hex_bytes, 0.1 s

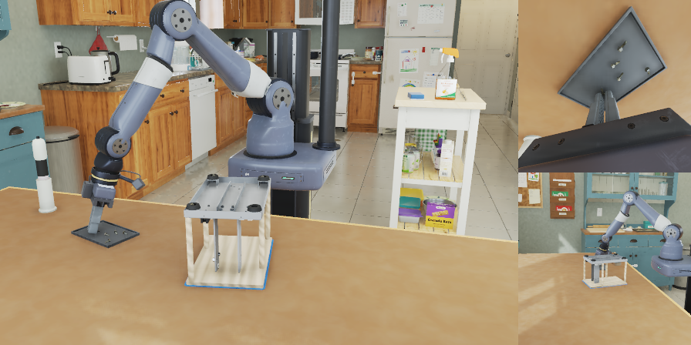R -421 467 1119, -28 95 -12, 42 0 -91, 6. Base. Camera 484, 0 28 96, 100 0 0

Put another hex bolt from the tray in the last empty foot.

7D380075380F8197FCFFA800800800
